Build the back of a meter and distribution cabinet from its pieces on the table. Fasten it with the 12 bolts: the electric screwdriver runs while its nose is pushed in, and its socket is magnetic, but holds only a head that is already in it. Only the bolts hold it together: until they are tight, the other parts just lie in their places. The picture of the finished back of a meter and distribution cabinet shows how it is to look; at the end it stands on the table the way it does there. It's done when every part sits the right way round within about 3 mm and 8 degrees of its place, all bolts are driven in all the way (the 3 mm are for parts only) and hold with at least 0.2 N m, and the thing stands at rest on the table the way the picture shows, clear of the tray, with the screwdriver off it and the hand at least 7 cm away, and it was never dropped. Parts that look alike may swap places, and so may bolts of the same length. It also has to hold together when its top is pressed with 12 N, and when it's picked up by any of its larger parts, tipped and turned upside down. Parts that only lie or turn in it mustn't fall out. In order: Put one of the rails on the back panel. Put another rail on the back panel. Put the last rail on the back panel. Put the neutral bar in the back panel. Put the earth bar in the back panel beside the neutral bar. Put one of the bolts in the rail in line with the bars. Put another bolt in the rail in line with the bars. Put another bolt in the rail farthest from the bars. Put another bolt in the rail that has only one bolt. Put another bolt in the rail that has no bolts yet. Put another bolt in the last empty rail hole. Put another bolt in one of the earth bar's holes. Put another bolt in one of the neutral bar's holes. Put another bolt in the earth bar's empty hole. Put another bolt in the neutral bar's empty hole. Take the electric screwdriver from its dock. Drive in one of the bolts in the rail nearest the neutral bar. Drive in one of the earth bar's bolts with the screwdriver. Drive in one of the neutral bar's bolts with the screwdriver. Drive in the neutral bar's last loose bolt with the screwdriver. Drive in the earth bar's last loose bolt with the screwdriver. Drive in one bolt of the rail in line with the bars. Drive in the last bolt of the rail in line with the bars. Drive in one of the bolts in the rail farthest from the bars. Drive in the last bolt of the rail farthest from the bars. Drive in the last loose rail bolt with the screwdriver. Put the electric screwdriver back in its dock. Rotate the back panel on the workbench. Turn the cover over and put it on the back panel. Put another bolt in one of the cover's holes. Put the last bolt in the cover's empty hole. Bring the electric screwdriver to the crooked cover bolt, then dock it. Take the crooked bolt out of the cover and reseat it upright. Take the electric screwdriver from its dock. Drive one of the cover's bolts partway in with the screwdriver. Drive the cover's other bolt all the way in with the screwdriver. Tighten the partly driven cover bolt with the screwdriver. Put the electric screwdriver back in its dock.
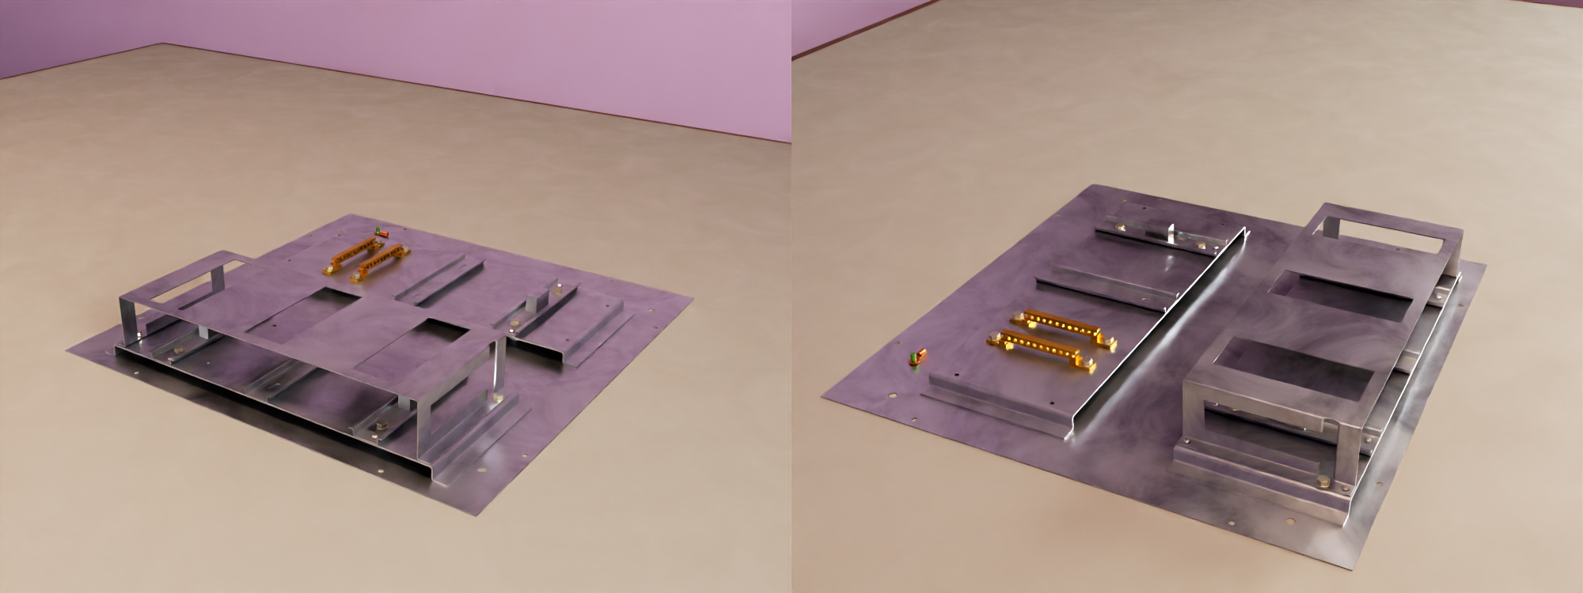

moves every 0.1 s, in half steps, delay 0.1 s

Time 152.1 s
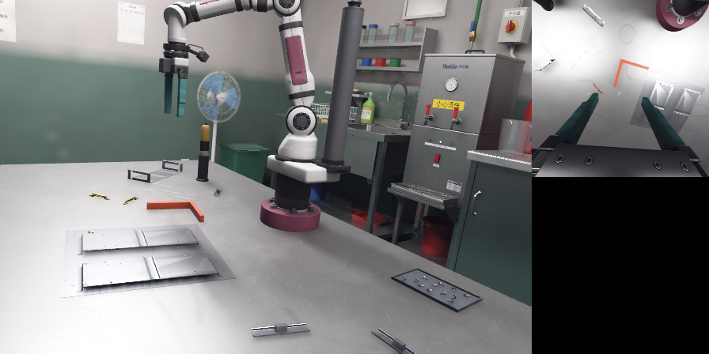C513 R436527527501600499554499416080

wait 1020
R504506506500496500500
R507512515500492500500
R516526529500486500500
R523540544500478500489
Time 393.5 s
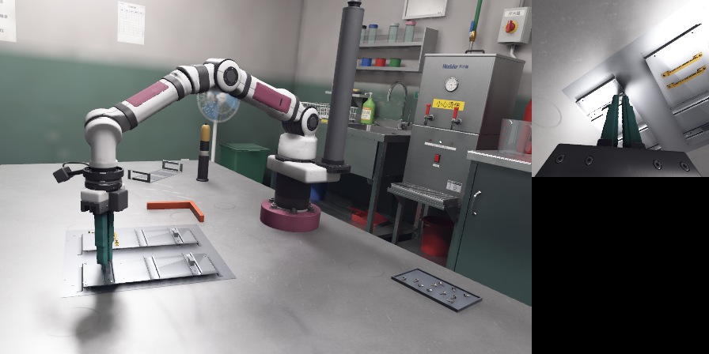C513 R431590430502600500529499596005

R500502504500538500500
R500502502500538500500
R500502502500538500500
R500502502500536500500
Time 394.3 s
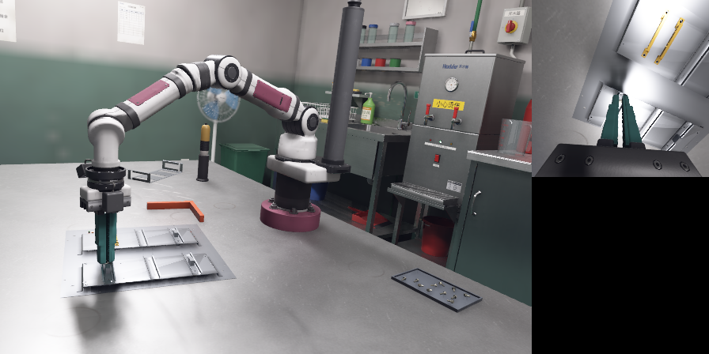C513 R431590429501600500576499565005

R502502502500536500500
R502502500500536500500
R502502500500538498500
R502502500500538498500
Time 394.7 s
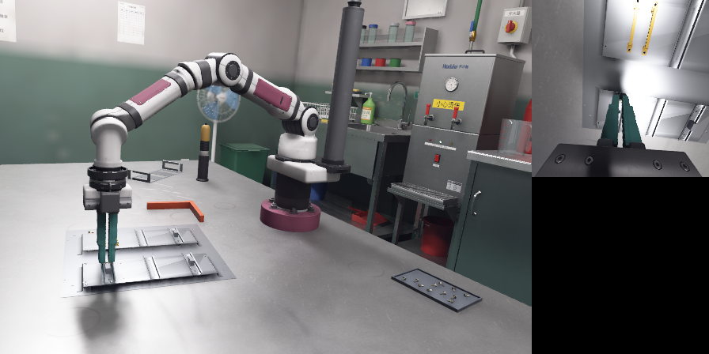C513 R431590429501600499591500542005

R502502500500536500500
R502502500500536500500
R502502500500538500500
R502502500500538498500
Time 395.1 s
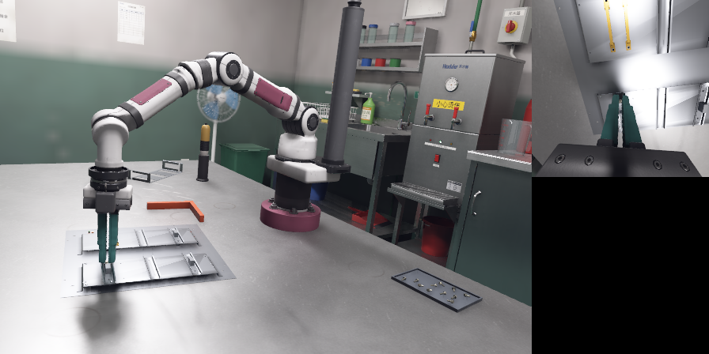C513 R430590429501600499598500518005

R502502500500536498500
R502502500500536500500
R502502500500536500500
R502502500500526500500
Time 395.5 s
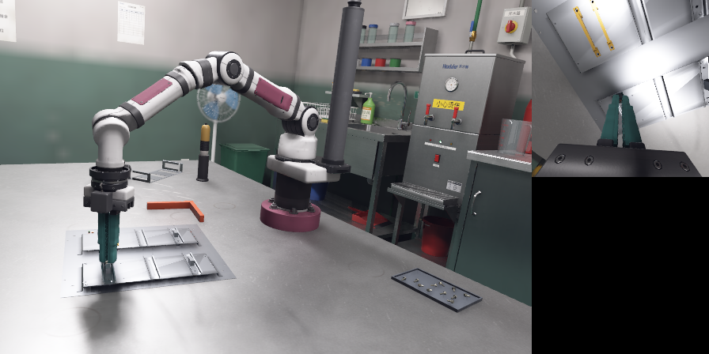C513 R430590429500600499599500486005

hold
R500502500500502498500
hold
R500502500500500500500
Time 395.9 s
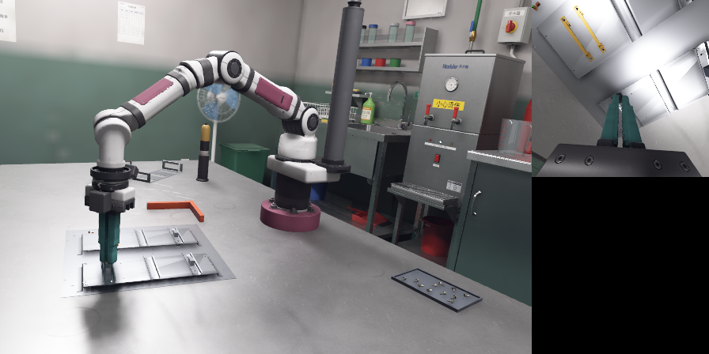C513 R430590429500600499597499475005

hold
hold
hold
hold
R500500500
R500498500
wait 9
R500500500
hold
R500500500500500500514
R500500500500500500508
hold
hold
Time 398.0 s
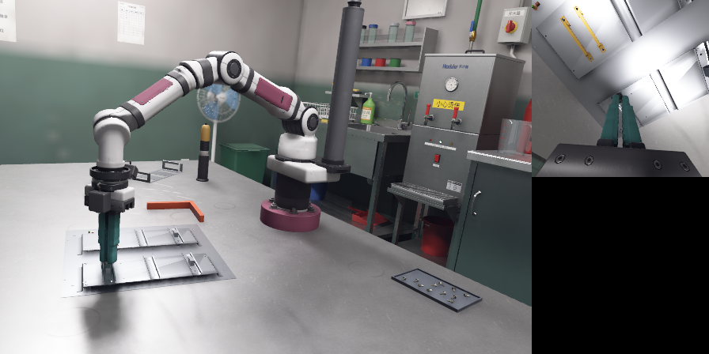C513 R430590429500600499597499475005

hold
hold
hold
hold
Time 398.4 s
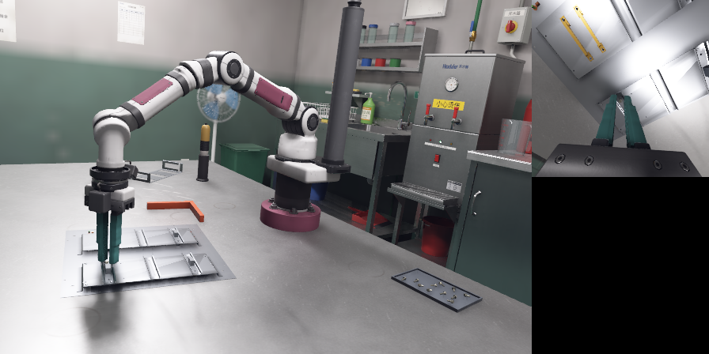C513 R430590429500600499597499475013

hold
hold
hold
hold
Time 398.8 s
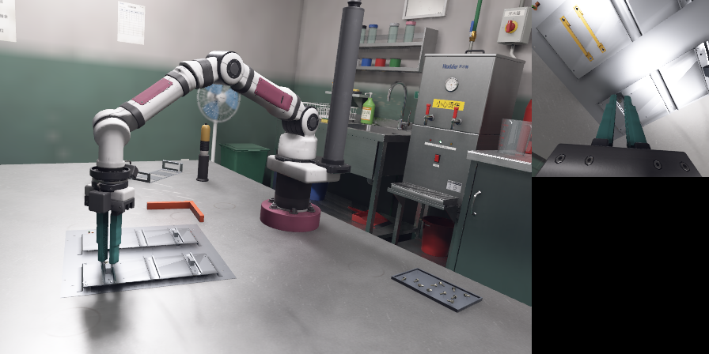C513 R430590429500600499597499475013

hold
hold
hold
hold
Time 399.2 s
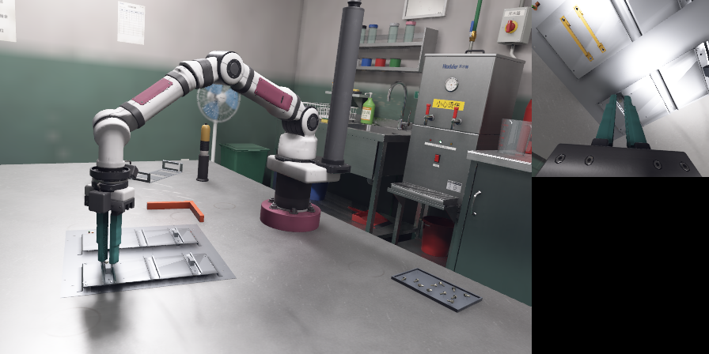C513 R430590429500600499597499475013

hold
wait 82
R500498500
R500492500
R500484500
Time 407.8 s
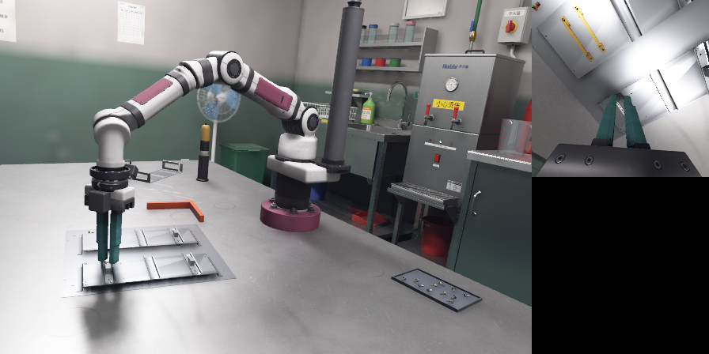C513 R430590429500600499597499475013

R500474500
R506468500502498500500
R520464499504492504500
R540466503507486509500
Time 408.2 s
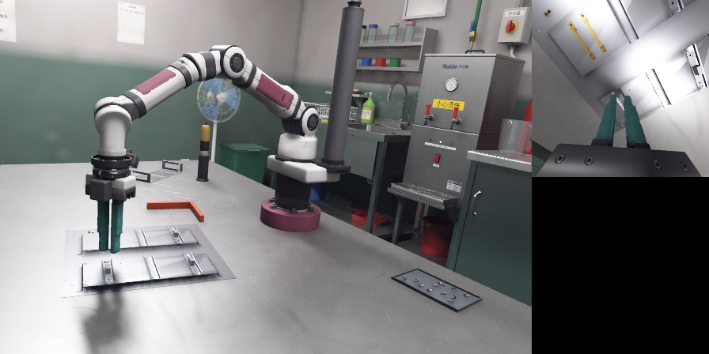C513 R431584429500600499597500476013

R562470509511480513500
R577476510513474515500
R585482510515470517500
R591486511517468519500
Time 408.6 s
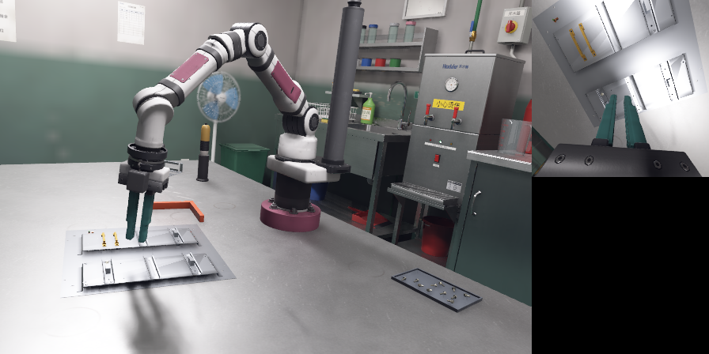C513 R445578431488599506599512493013

R595488517518468521500
R597492519519468519500
R597494521519468519500
R597494519519468519500
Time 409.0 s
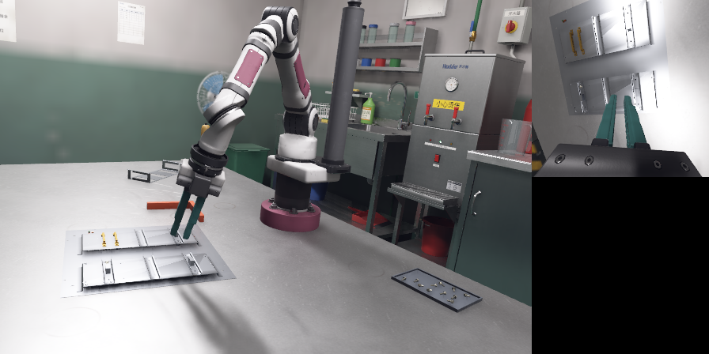C513 R466576434470594513594527519013

R595494515517468519500
R591492513517468519503
R591494513519468519500
R593496513519468519496
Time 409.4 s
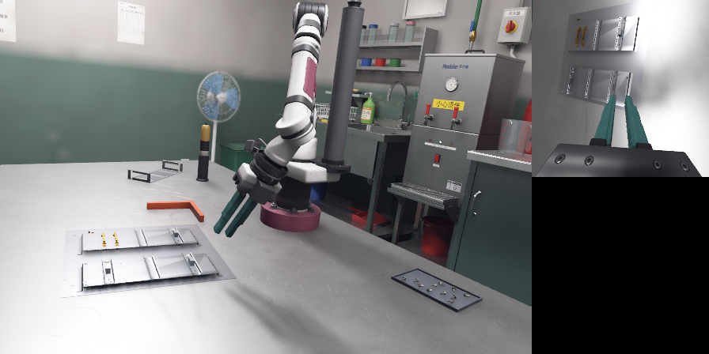C513 R486574438451586514581538545016

R597498511519468519500
R598500509517468519500
R598500509517468519500
R598500509519468519500
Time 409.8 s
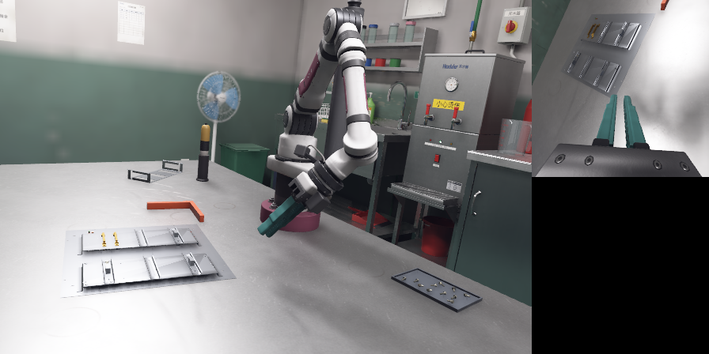C513 R504574440437577511563542565012

R596502507519468519500
R596504507516468521500
R596508509516466521500
R595510511519466519503
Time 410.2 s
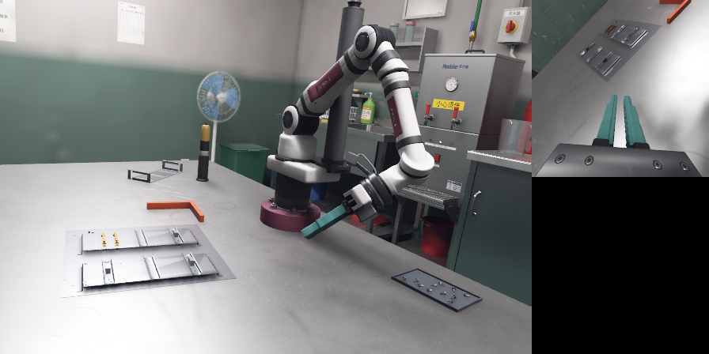C513 R525574442423564503538541583012

R597512511517468519500
R600514509517468519500
R600518507516468521495
R598520505516468521500
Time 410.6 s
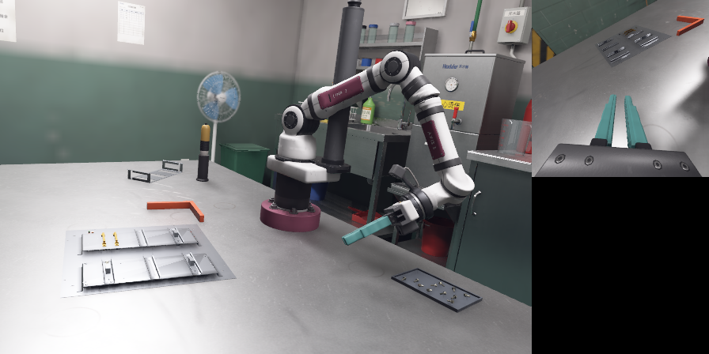C513 R549576445414550488506533594015

R596520507517466519500
R598520509517466519500
R602524506516466521500
R600528503516468521500
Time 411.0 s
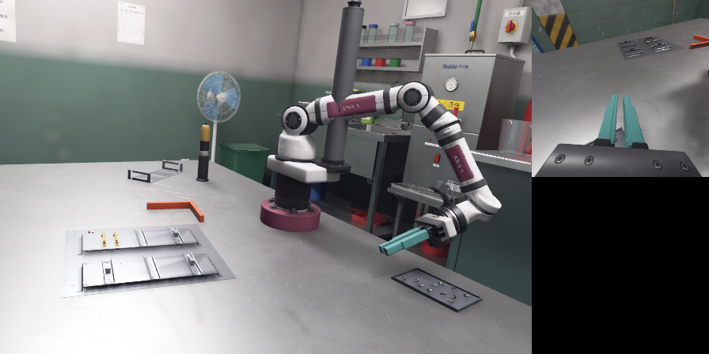C513 R570581447412538472478519596010

R594530505515470519500
R580530506513472517500
R560530502511478513500
R536526501507484509500
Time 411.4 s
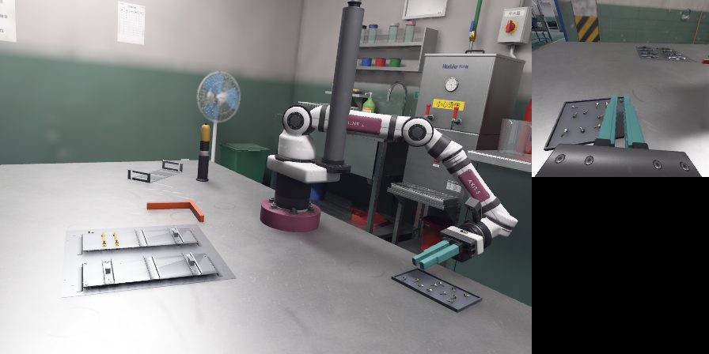C513 R588587448414530458457505590010

R514518497
R504512496502496500500
R500506496
R498502498
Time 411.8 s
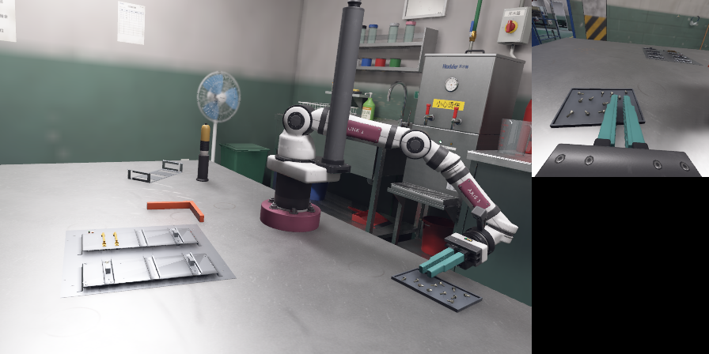C513 R591590448416529454452501588010

hold
hold
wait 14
R498502498
R496504498500498500500
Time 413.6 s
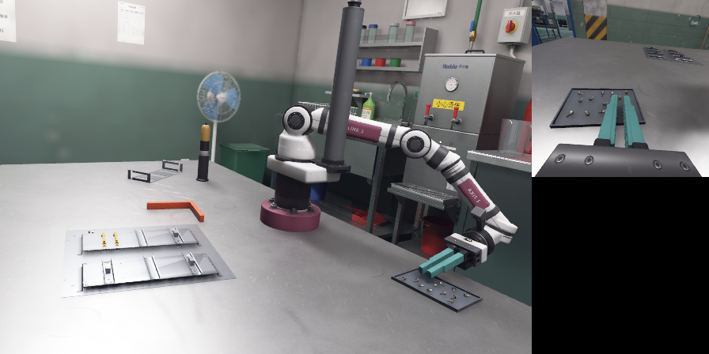C513 R591590448416529454452501588010

R492506495
R488508495500498500500
R486508493500498500500
R488508493500498500500
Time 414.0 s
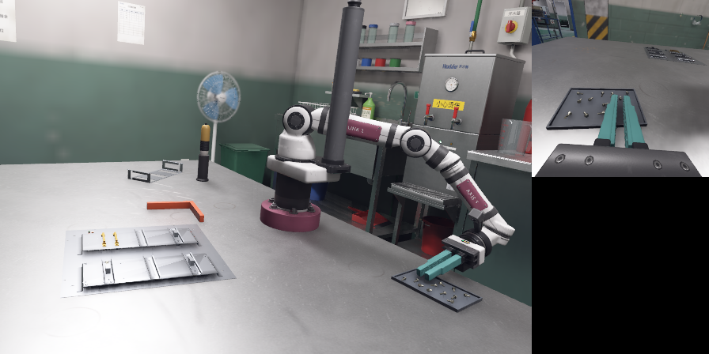C513 R589591447417529453451501587010

R490506493500498500500
R492504495
R494502498
R498502498
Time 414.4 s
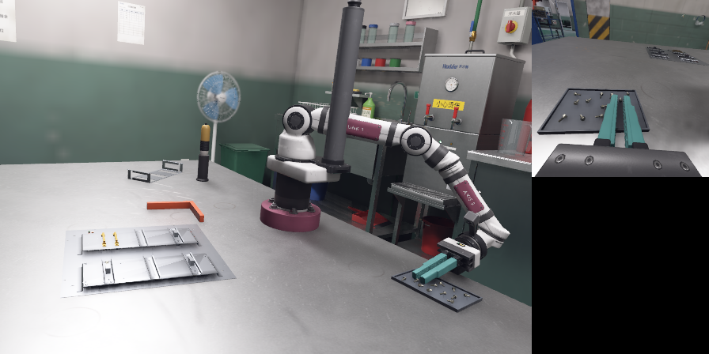C513 R587593446417528452450501587010

hold
hold
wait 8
R500502502500500500500
hold
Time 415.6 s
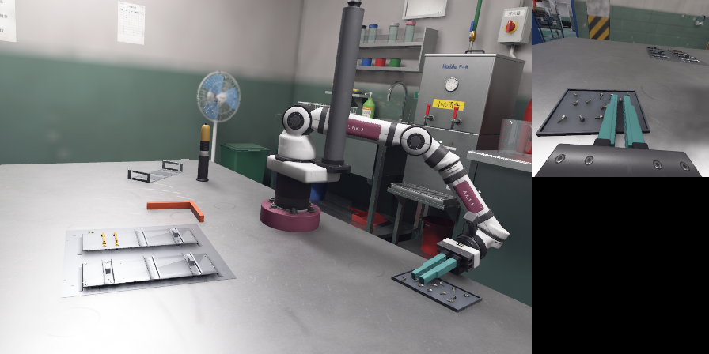C513 R587593445417528452450501587010

R500500500
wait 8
R500498500
hold
hold
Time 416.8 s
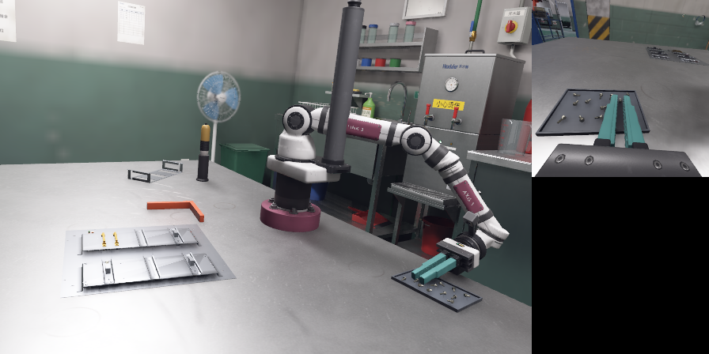C513 R587593445417528452450501587010

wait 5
R500500500500500500490
hold
hold
hold
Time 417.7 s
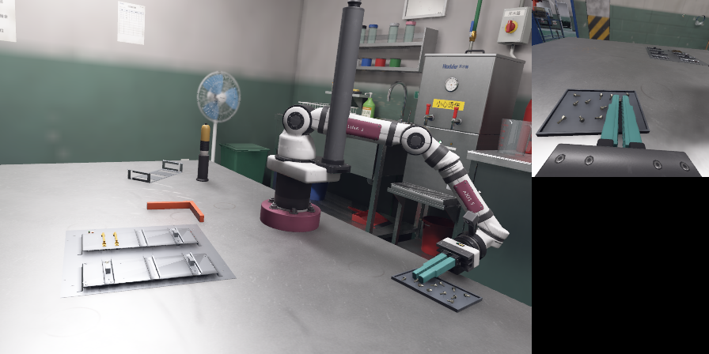C513 R587593445417528452450501587005

hold
hold
hold
hold
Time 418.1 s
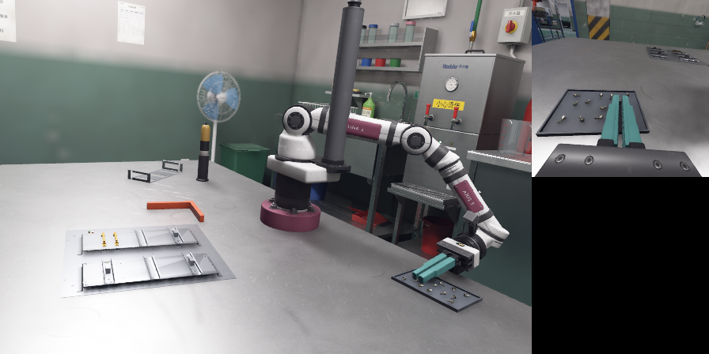C513 R587593445417528452450501587005

hold
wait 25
R502496500
R502490500
R504480502
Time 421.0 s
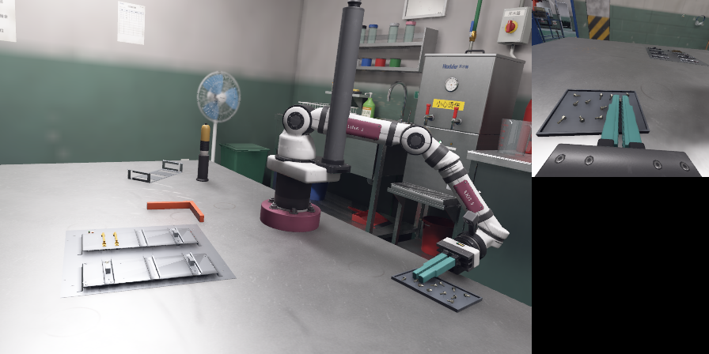C513 R587592445417528452450501587004

R500474504502502500500
R486470501506506498500
R464470497512512499500
R438470495518520495500
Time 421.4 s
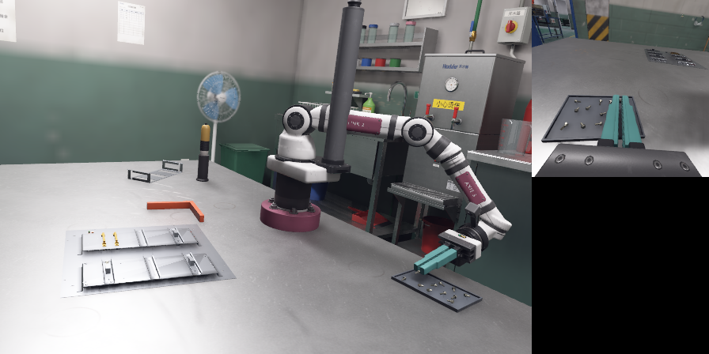C513 R587588446417529453451500587004

R418472492523526494500
R408474491527528492500
R404476491527528488500
R405480489525528486500
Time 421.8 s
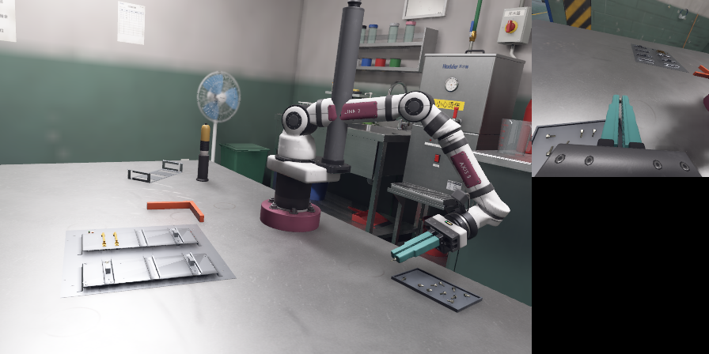C513 R570581444412540473466487593004

R407484485525526484500
R407484487523524482500
R409484489521524482500
R409486487520522479500
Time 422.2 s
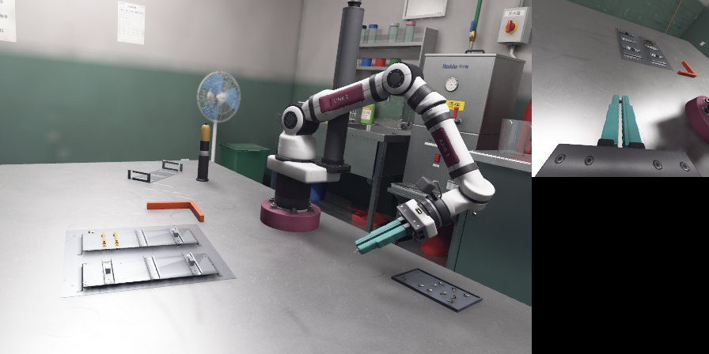C513 R550577442416554499481473594004

R405488485518522477500
R403492485514520475500
R403496487512520475500
R401496487510518475500
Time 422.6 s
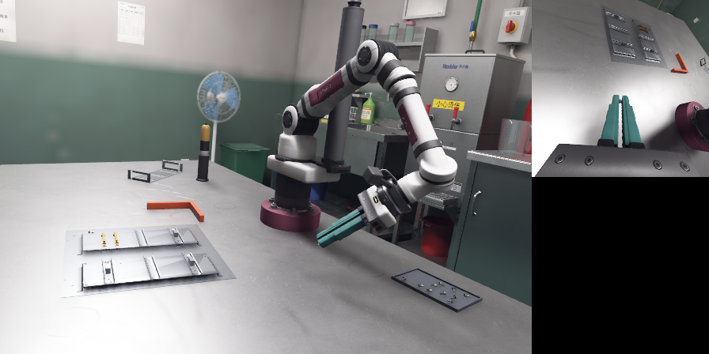C513 R530574439429567520491462592004

R401494483506518472500
R401494479502518472500
R401496479500516472500
R403496479498514472500
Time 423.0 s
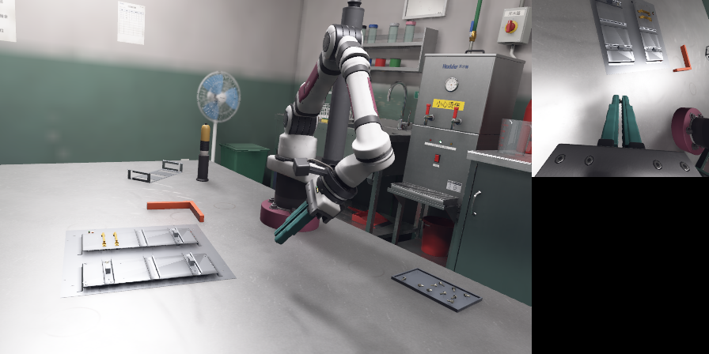C513 R509573436449579534496459591004

R405496479494514473500
R404498473490514475500
R400502469488514477500
R400504471486512479500
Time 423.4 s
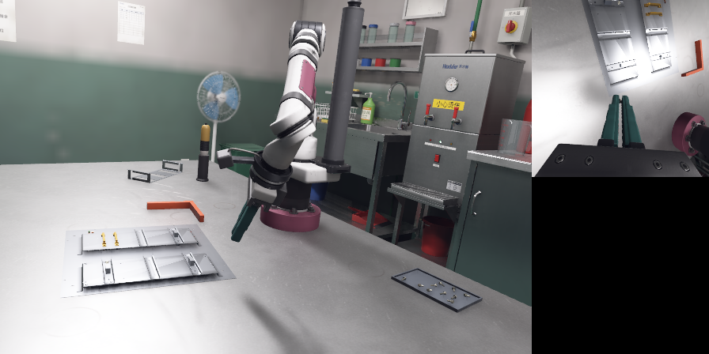C513 R492572431469588536498462592004

R400506473483512481500
R400508475479512482500
R399512476477512484500
R398516474477512486500
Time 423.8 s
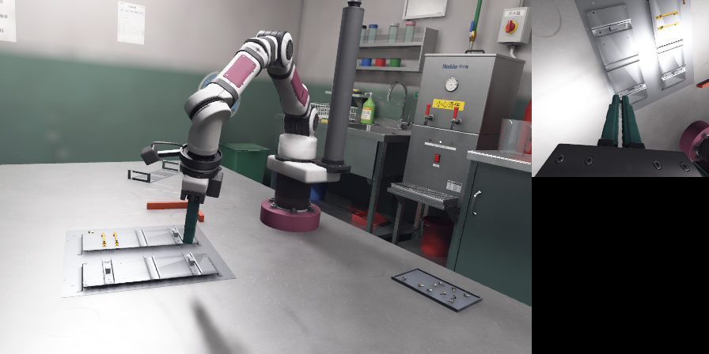C513 R468573424490596526502474596004

R400518471477510490500
R404522471474510494500
R412526473476510496500
R431532481482506499500
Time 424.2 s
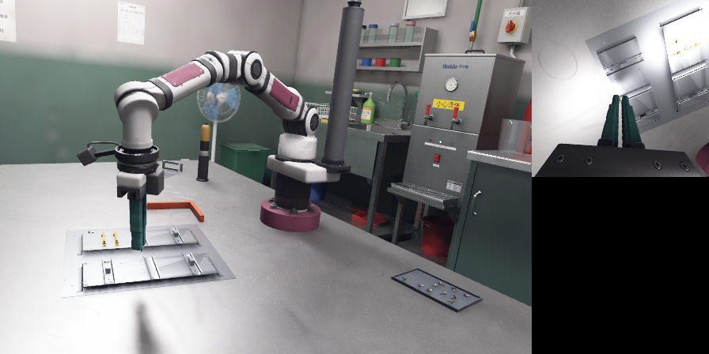C513 R448577419501599510509490599004

R455538487486504499500
R477536492
R490530495
R496520498
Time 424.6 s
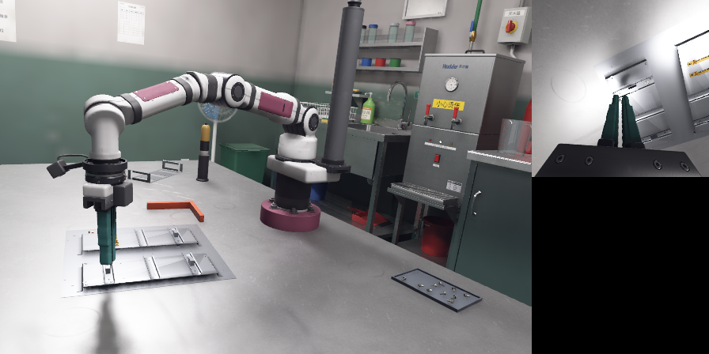C513 R437584416503600501512499599004

R498510498
R500504498
hold
R500500500
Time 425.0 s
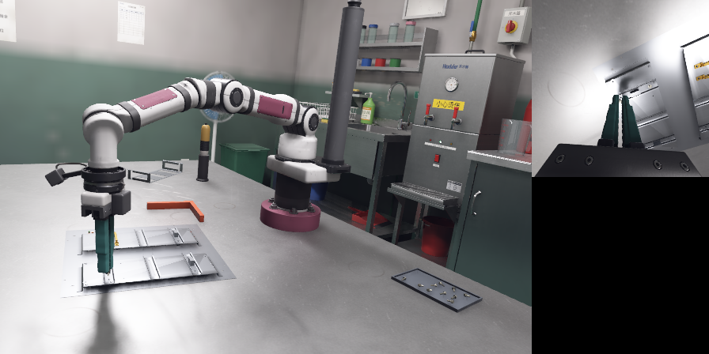C513 R437587415503600500512499599004

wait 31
R500502500
R500504502
R500506502498502498500
R500506502
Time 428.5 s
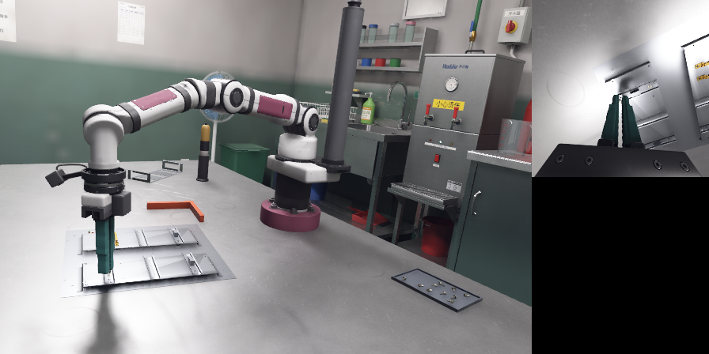C513 R437587415503600500512499599004

R500508502
R500508500
hold
R500502500
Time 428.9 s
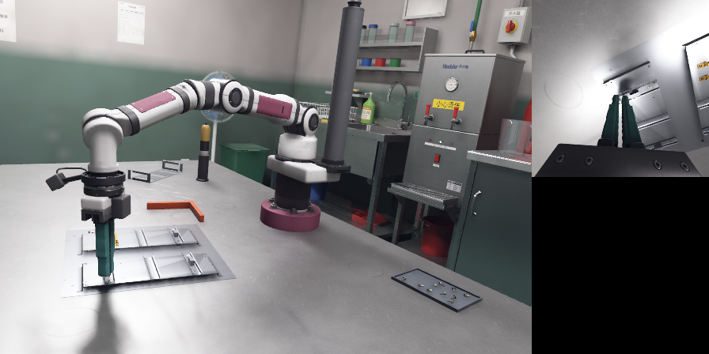C513 R437589416504600500513500599004

hold
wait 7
R500502500
hold
R500502500
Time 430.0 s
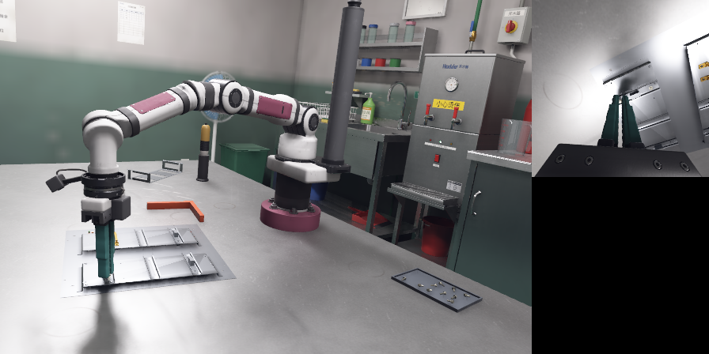C513 R437589416503600500513500599004

R500504500
R500504500
R498504498500502500500
R500502500500516500500
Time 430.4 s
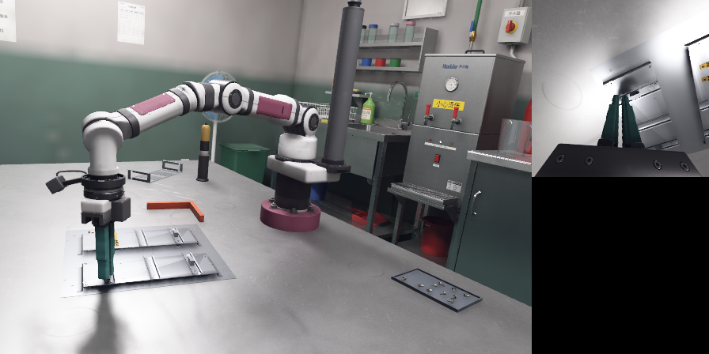C513 R437590416504600500513500599004

R500502500500530500500
R502502502500536500500
R502502502500536500500
R502502504500538500500
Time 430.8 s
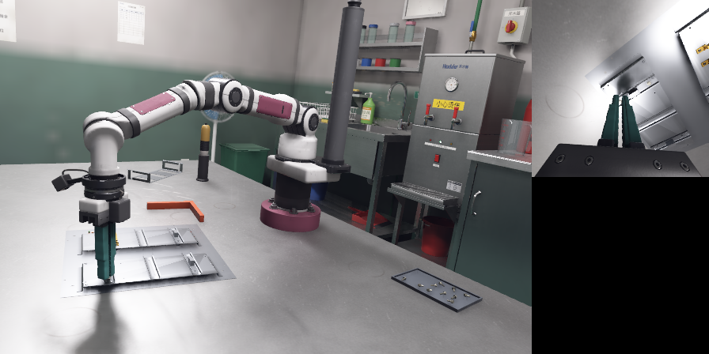C513 R437590415503600499534500594004

R500502504500538498500
R500502502500536498500
R500502502500536500500
R502502502500538500500
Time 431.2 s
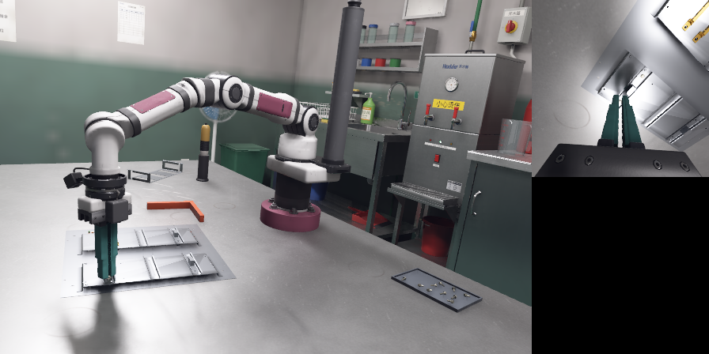C513 R437590415504600498559500581004

R502502502502538500500
R502502502502536500500
R502502502500536500500
R502502502500538500500
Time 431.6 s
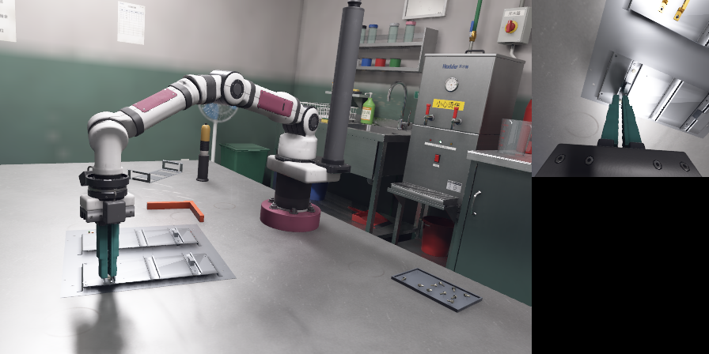C513 R437590415502600497579500561004

R502502502500538500500
R502502502500536500500
R502502500500536498500
R502502500500536498500
